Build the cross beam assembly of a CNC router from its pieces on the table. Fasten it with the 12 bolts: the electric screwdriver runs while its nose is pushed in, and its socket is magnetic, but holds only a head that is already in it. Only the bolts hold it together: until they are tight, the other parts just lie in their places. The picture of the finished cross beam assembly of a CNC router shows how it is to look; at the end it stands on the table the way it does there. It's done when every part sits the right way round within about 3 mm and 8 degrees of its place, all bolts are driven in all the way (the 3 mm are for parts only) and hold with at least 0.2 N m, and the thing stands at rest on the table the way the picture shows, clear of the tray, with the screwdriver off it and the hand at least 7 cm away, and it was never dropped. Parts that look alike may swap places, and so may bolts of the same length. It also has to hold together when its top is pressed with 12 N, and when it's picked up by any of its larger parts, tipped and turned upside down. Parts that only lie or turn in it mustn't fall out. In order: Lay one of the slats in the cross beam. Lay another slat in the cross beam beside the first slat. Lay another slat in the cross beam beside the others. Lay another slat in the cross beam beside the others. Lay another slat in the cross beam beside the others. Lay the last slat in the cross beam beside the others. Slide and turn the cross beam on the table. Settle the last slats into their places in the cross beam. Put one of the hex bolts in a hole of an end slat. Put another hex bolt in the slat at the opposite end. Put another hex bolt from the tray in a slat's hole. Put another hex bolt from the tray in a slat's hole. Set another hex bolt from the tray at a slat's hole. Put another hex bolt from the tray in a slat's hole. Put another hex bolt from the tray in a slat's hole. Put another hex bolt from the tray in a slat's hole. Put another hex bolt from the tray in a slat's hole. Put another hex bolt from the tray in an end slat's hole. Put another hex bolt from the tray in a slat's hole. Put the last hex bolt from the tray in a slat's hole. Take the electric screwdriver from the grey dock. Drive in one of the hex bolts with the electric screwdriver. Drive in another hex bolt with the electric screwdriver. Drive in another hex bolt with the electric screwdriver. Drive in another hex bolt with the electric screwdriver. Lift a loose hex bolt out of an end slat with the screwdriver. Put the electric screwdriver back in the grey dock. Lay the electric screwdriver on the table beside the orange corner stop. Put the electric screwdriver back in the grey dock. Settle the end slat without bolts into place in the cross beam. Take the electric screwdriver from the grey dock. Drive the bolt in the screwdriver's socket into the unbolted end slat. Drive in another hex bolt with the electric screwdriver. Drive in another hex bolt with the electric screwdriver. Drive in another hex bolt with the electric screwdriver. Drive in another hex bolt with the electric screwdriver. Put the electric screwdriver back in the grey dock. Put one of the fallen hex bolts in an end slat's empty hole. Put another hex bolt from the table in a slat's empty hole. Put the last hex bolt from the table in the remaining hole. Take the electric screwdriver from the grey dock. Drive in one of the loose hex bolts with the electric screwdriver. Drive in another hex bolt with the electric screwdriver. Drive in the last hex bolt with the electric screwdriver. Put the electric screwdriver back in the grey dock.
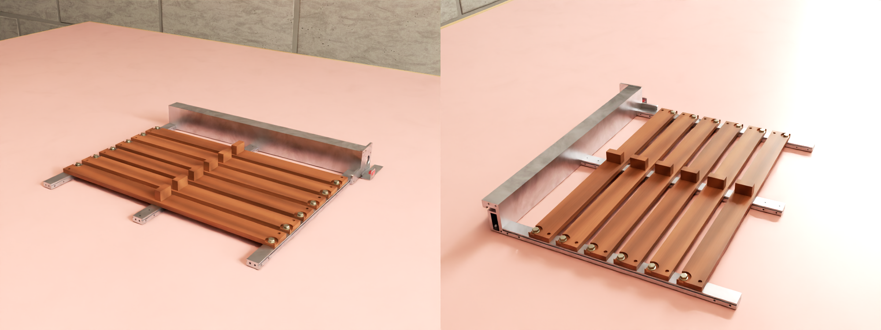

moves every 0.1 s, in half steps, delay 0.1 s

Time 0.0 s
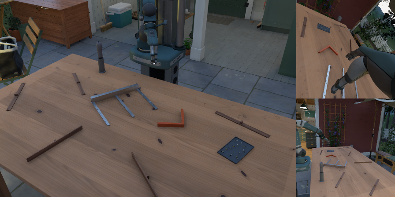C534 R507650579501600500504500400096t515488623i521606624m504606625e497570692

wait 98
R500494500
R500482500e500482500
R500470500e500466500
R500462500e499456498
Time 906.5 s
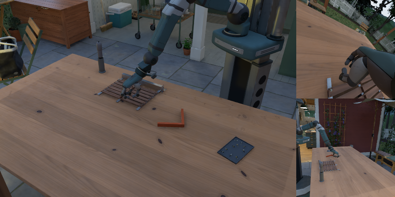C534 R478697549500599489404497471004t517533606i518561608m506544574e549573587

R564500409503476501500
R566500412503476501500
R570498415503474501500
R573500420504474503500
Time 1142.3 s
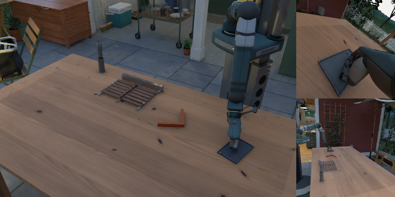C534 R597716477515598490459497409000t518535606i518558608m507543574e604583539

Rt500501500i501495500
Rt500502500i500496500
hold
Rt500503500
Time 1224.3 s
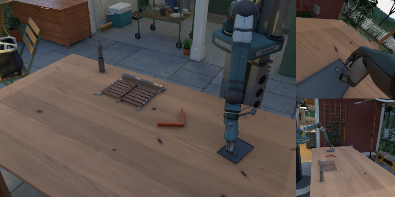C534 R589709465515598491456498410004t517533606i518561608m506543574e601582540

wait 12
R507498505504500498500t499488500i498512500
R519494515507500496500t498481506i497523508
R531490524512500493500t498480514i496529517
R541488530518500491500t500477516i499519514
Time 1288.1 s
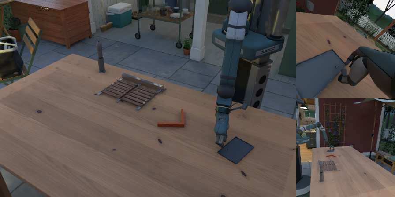C534 R581708475514598490450498414009t517529606i518562608m506543574e596578543

Rt500503499i501494498m500500497
Rt500504499i500497499m500500497
Rt500503499m500500497
Rt500502500i499505502m500500502
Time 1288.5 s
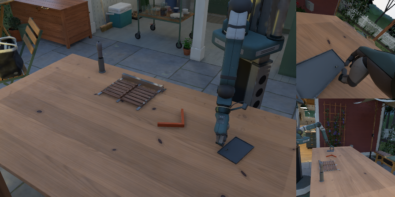C534 R581708475514598490450498414003t517531605i519556606m506543570e596578543

Rm500501503
Rt500501502
Rm500500502
Rt500500501
hold
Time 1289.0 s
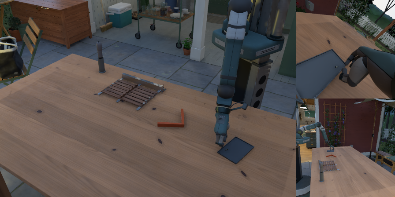C534 R581708475514598490450498414004t517533607i518561608m507544573e596578543

Rm500500501
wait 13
R501500502t500495500i499505500
R509496509505500497500t499485501i498517500
R519492519511502494500t498483509i497525513
R526490527514502492500t498479516i498524517
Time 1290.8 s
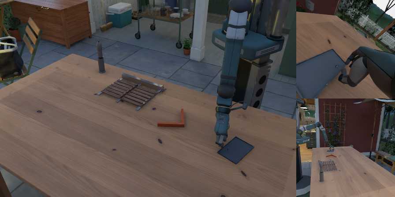C534 R582708476515598491450500414013t517527607i517567608m507544574e596577543

R530492531518502491500t501480515
R527498529512502493500
R522506524t500494502i500503501
R513512516t499498500
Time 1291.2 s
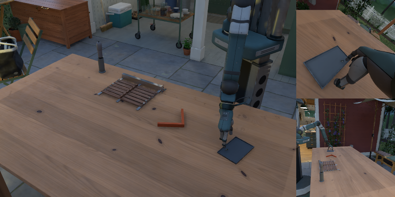C534 R588707483521598501449511415050t517502624i515592625m507544574e599572544

R506516506500498500500t498498500
R503512501
hold
R502500499
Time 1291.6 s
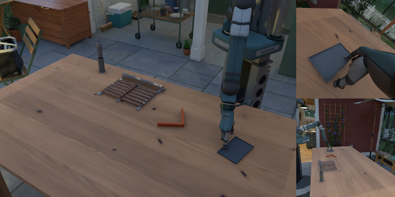C534 R590710485521598501450512414055t515499624i515594625m507544574e599574543

R501498497
R503500496
R504500495
R504500495
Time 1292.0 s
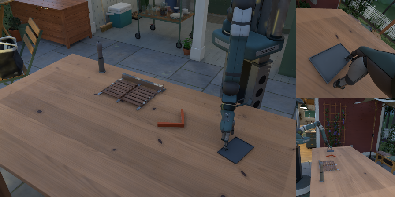C534 R590709484521598501450512414055t515499624i515594625m507544574e599574543

R504500495500498500500
R503500494
R502500495
R502500495
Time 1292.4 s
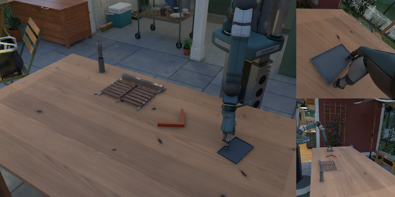C534 R591710483521598501450512414055t515499624i515594625m507544574e600574543

R502500495
R502498495
R502498495
R501494497
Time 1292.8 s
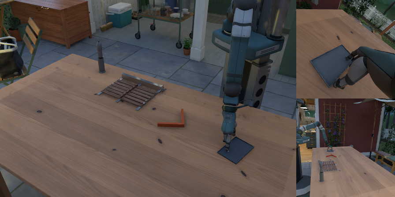C534 R591710482521598501451512414055t515499624i515594625m507544574e600575543

R499490503
R500486504
R496484502t500504500i500495499
R483490486495500503500t501508496i500487488
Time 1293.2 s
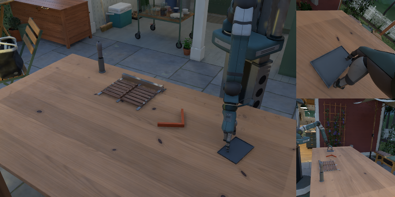C534 R592708482521598501451512414055t515499624i515594625m507544574e601573543

R467496468489500506500t501512489i501487484
R459500461486500508500t501512483i502490485
R459500461484498509500t500510486i501491493
R465506469488500507500t500511492i501490498
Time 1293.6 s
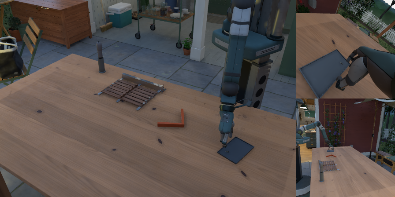C534 R585706476518598495450504413034t516512614i516578610m507544574e598575543

R472514478t500510497i501488499
R483510489t501511499i501489500
R494504497498500501500t501508500i500495500
Ri500496500
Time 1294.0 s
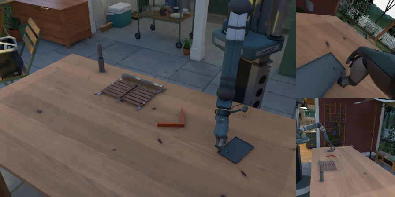C534 R580708471514598490450498413012t517526606i518564608m507544574e596580542

Rt500503500i500499500
Rt500496499i501496499m500500499
Rt500499498i501494498m500500497
Rt500502498i501494497
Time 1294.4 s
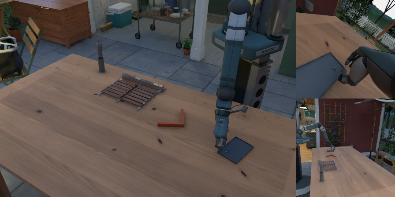C534 R579708470514598489450498413008t517529606i518562608m507544574e596580542

Rm500500497
Rt500503499m500500497
Rt501502500i500500501m500500497
Rt501502501i499505503m500499504
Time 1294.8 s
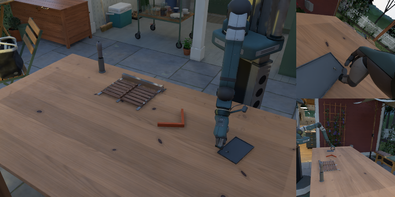C534 R579708471514598489450498413003t517531604i519556605m507544570e596580542

Rt500501501m499500505
Rt500500502
Rm500501502
hold
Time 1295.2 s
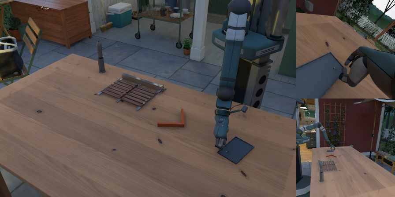C534 R580708471514598489450498413004t518533606i518561608m506544574e596580542

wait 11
R501498502502500499500t500496500i500505500
R509496509505500497500t498485500i498514500
R521494518511502494500t498484507i497525512
R529492528515502490500t499480515i498524517
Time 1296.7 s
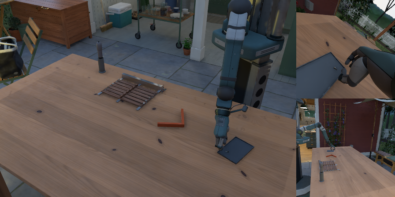C534 R580708471515598491450500413012t517528607i518567608m506544574e596579542

R532490530518502491500t501479516
R530496530512500493500t500485510
R523506526i500504501
R516512517t499497500
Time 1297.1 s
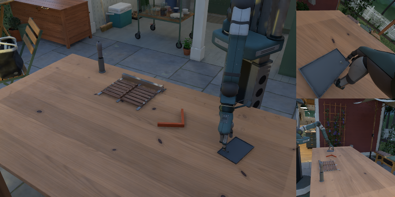C534 R587707478521598501449512415050t517502624i516591625m506544574e599574543

R507516505
R503514501t499499500
Rt499499500
R502500499
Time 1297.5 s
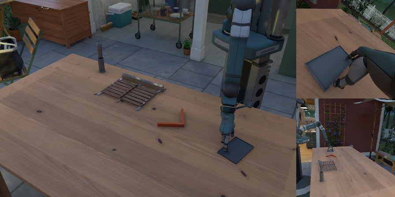C534 R589709480521598501450512415054t516500624i515594625m506544574e599576543

R506498499500498500500
R508500498
R505500497
R505500497
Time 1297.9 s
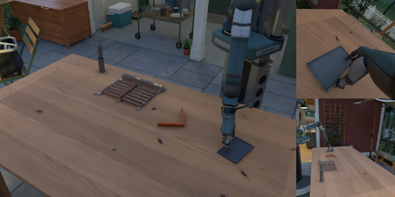C534 R590709480521598502450512414055t515499624i515594625m506544574e600576542

R505500497500498500500
R507498496
R507498496
R505500497500498500500
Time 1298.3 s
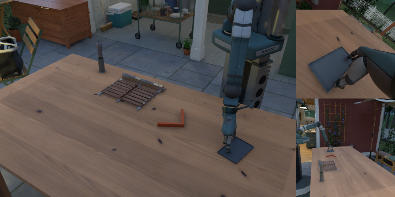C534 R591709479521598502451512414055t515499624i515594625m506544574e600576542

R506500499
R508500498
R508500498
R505500497500498500500
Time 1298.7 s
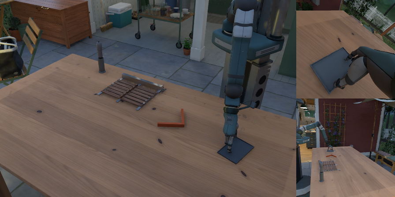C534 R593709478521598502452512413055t515499624i515594625m506544574e601576542

R505500497
R504496500
R499490503
R496486502
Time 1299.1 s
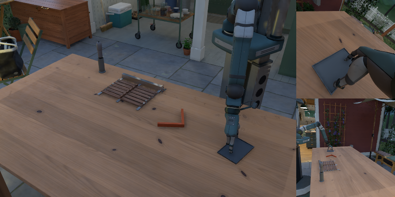C534 R594709478521598502453512413055t515499624i515594625m506544574e602576542

R496484500t500504500i500495499
R483488493495500503500t501508496i500487487
R468494483488502507500t500511488i500486483
R462500480486500508500t501512483i501490485
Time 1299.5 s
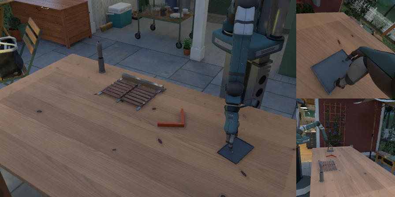C534 R592706477520598501452510413047t515504624i515586622m506544574e601574543

R463502481486500508500t500510486i501491493
R470508487489502506500t501512492i501490498
R480514493495502503500t501510497i502488500
R489510497496500502500t501511499i501489500
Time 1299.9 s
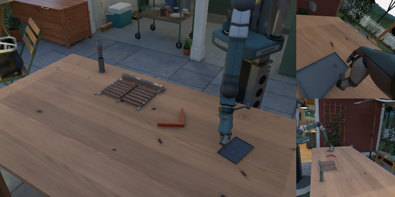C534 R584707473515598491451500413024t516518607i517572607m506544574e598577542

R495502498i501495500
Ri500496500
Rt500503500i500499500
Rt500496499i501496499m500500499
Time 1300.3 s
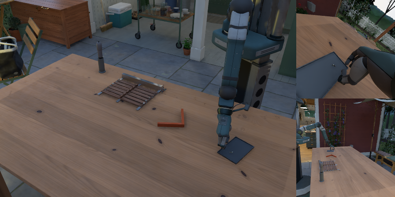C534 R583708472514598490451498413009t517529606i518563608m506544574e597578542

Rt500500499i501495498m500500497
Rt501502499i501494498
Rm500500497
Rt500503499m500500497
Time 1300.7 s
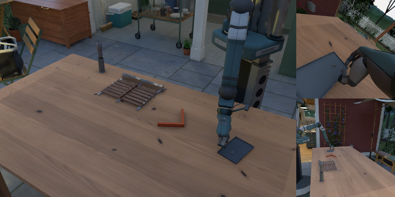C534 R583708473514598490451498413006t517530605i519557606m507544572e597578542

Rt500502501i499505502m500500502
Rm500499504
hold
Rm500500502
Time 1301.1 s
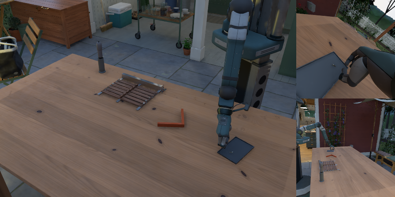C534 R583708473514598490451498413004t518533606i518560607m507543573e597578542

hold
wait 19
R507500501504500498500t499488500i499512500
R520498503509500495500t498481506i497523508
R531492506514500492500t498480513i496529517
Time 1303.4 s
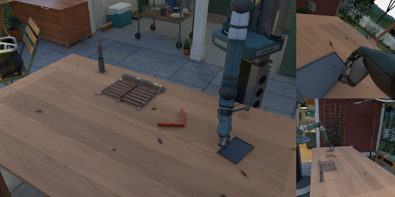C534 R584708473515598492451500413014t517527607i517568608m507543575e597578542

R539488509518500491500t500477516i499519515
R541492509514500492500t500484511
R535504511507496496500t500490505i501503502
R524514507
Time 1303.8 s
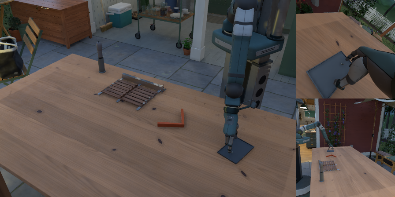C534 R592707475521598502452512413051t516501624i515592625m507543575e601575542

R514516504
R507512501t499499500
R503506501
hold
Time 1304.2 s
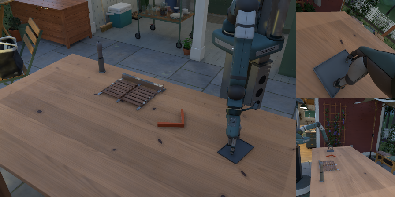C534 R595710476521598502453512412054t515499624i515595626m507543575e603577541

R499500503
R503500505
R504500507
R504500507
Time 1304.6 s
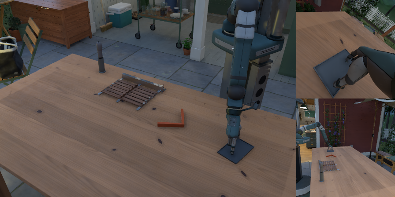C534 R595710477521598502453512412055t515499624i515595626m507543575e603577541

R503500505
R503500505
R502500508
R500500509
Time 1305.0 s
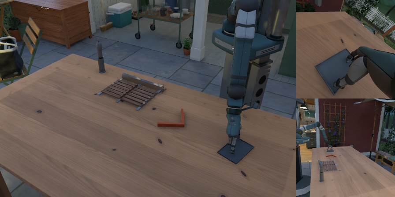C534 R596710478521598502453512412055t515499624i515595626m507543575e603576541

R499500507
R499500507
R500500509
R500500509
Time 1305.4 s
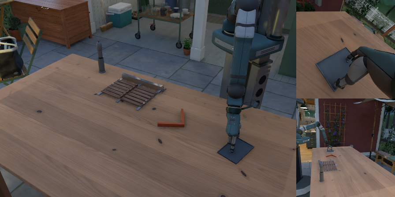C534 R596710480521598502453512412055t515499624i515595626m507543575e603576542

R499500507
R498500505
R497500506
R495500507
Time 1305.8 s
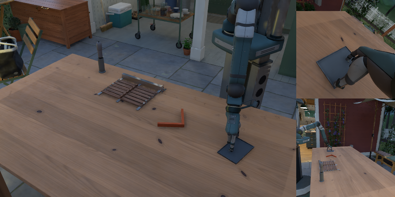C534 R596710481521598502453512412055t515499624i515595626m507543575e603575542

R495500507500502500500
R497500506
R496500505
R493500504
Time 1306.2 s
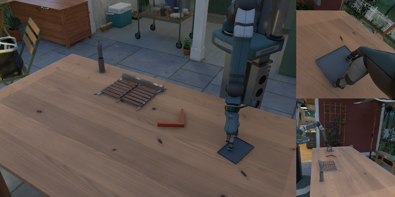C534 R595710482521598502453512413055t515499624i515595626m507543575e602575542

R493500504500502500500i500499499
R494500506
R493498504
R495498503500502500500i500501500
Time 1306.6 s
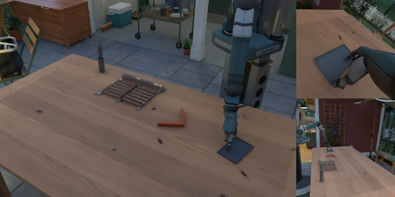C534 R593710483521598502452512413054t515499624i515593625m507543575e601574543

R495500503
R492500502
R491500500500502500500
R493500499
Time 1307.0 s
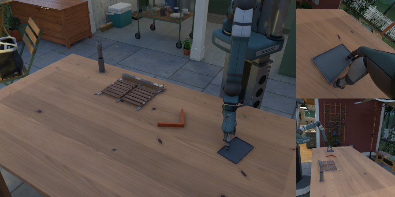C534 R592710484521598501450512414055t515499624i515594625m507543575e600574543

R493500499
R493496499
R498492501
R503488501
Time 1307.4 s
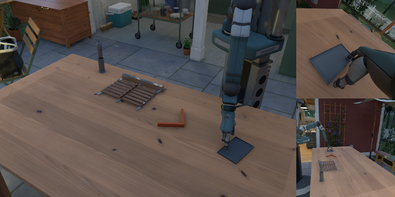C534 R590709483521598501450512414055t515499624i515594625m507543575e600574543

R503484501
R492488493498500501500t501506498i500490493
R473494476491500505500t501511492i500486486
R459500463486500508500t500513485i501487483
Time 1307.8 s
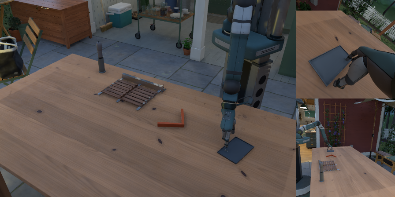C534 R589707482520598500450510414047t516503624i515587622m507543575e600572544

R454502461484500509500t500510484i501490489
R459504470488500507500t500510490i501490496
R468508479493502504500t501512495i501489499
R479510486496502502500i501488500
